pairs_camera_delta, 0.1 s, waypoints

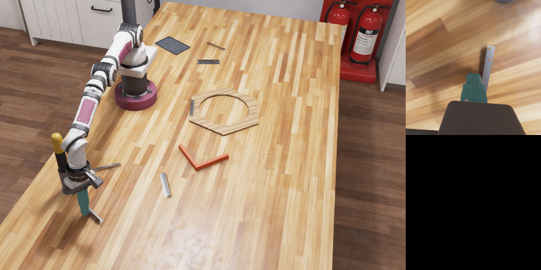R -359 231 1357, -3 84 55, 69 -38 62, 0. Camera 1107, 2 -75 -66

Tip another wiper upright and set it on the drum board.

position x=+0 y=-7 z=-7 rotation rx=-0.1 ry=-0.1 rz=+0.0
